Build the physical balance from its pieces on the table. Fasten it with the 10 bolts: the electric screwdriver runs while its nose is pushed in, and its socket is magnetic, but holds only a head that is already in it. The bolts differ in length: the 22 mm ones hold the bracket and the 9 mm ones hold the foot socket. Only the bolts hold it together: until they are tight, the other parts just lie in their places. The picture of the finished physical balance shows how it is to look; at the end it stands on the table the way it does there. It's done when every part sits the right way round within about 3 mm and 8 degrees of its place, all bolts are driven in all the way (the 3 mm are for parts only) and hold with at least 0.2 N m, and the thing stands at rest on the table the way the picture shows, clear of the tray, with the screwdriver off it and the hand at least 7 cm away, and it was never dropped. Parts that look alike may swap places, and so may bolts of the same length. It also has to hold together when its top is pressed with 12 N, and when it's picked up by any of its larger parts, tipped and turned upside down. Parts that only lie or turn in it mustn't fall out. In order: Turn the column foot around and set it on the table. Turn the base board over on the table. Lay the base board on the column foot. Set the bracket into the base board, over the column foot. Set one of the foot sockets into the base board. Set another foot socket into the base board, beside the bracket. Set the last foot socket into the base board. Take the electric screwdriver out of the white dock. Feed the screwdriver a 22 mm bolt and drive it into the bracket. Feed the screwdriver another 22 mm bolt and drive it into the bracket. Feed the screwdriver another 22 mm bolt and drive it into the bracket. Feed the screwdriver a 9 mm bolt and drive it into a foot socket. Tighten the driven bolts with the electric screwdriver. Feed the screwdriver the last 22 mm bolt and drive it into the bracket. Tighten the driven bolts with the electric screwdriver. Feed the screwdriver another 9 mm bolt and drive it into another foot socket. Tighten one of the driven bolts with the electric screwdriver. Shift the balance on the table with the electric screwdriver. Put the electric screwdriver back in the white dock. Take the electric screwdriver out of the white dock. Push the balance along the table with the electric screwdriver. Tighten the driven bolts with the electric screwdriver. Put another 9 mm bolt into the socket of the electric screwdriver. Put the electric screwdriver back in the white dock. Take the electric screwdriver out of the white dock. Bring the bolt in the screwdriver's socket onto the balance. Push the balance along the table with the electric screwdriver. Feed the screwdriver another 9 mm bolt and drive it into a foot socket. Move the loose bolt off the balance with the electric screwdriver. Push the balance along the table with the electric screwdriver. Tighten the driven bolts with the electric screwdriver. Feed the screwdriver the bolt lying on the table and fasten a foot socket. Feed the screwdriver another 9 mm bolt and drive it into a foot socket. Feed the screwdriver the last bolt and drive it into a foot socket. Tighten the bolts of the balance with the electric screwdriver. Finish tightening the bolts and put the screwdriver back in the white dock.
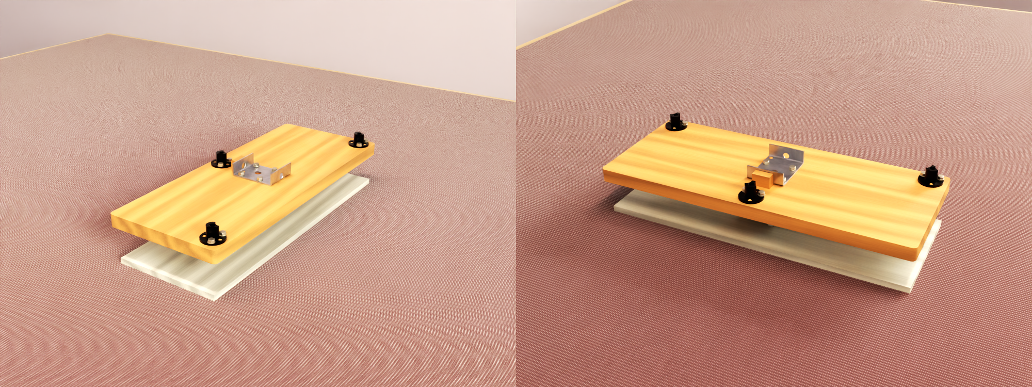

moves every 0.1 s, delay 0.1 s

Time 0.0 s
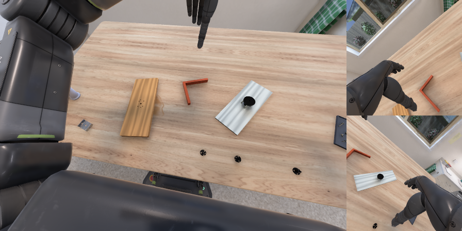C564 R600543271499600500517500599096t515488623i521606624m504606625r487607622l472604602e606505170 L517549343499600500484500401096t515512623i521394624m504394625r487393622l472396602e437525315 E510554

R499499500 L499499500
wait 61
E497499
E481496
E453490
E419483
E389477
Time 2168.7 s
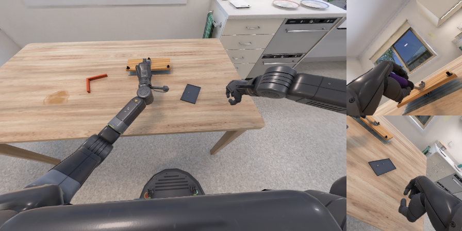C557 R565603337499600500494500600002t518534607i518560608m507543574r490540566l479539560e630542267 L464606400487551585506586449022t516473623i523438625m506434625r490457556l478458550e427608281 E497553

L498499506t501476492
L498499505
L498499505
L499498506
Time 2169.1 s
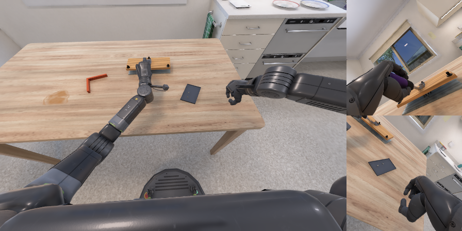C557 R565603337499600500494500600002t518534607i518560608m507543574r490540566l479539560e630542267 L464606402487551585506586449022t516473623i523438625m506434625r490457556l478458550e428608282 E497553

L499498506
L499498505
L499498503
L499498502
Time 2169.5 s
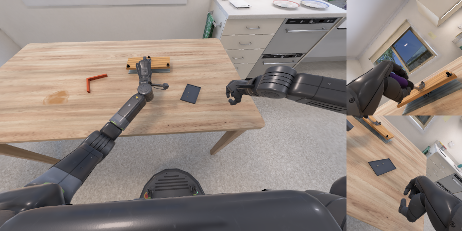C557 R565603337499600500494500600002t518534607i518560608m507543574r490540566l479539560e630542267 L463606404487551585506586449022t516473623i523438625m506434625r490457556l478458550e429607284 E497553

Li500504499m500509496
hold
hold
hold
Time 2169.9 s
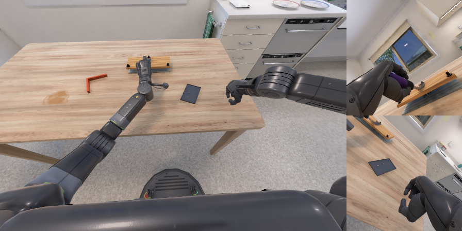C557 R565603337499600500494500600002t518534607i518560608m507543574r490540566l479539560e630542266 L463606405487551585506586450021t516473623i524438625m506434624r490457556l478458550e429606284 E497553

hold
Lm500510496
hold
hold
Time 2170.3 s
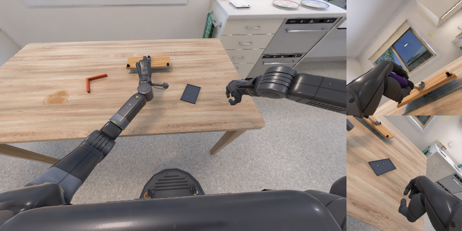C557 R565603337499600500494500600002t518534607i518560608m507543574r490540566l479539560e630542266 L463606405487551585506586450021t516473623i524438625m506434624r490457556l478458550e429606284 E497553

Lm499510496
hold
hold
L499498498
